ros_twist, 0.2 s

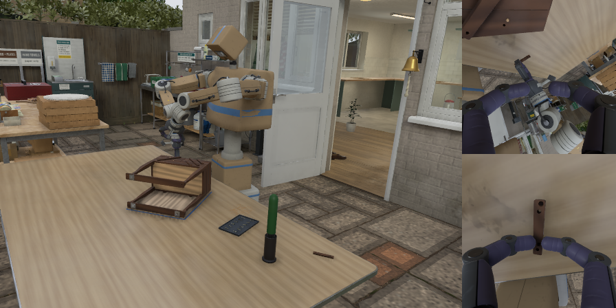R 299 -92 43, 0 14 -99, -21 -97 -13, 6, tips 0 -12 130, 0 11 130. L 396 98 236, 0 -70 -71, 82 -41 40, 21, tips 0 19 130, 0 -18 130. Base. Camera 880 1716 654, -43 -86 -28, -90 44 4

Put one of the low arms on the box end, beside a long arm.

right_twist: {linear: {x: 0.051, y: 0.018, z: 0.056}, angular: {x: 0.40, y: -0.02, z: 0.10}}
right_gripper: {position: 0.000}
right_thumb: {thumb_x: 0.000, thumb_y: 0.000, thumb_z: 0.000}
right_index: {index_x: 0.000, index_y: 0.000, index_z: 0.000}
left_twist: {linear: {x: 0.012, y: -0.093, z: -0.054}, angular: {x: -0.01, y: -0.47, z: -0.44}}
left_gripper: {position: 0.021}
left_thumb: {thumb_x: 0.000, thumb_y: 0.000, thumb_z: 0.000}
left_index: {index_x: 0.000, index_y: 0.000, index_z: 0.000}
cmd_vel: {linear: {x: 0.000, y: 0.000}, angular: {z: 0.00}}
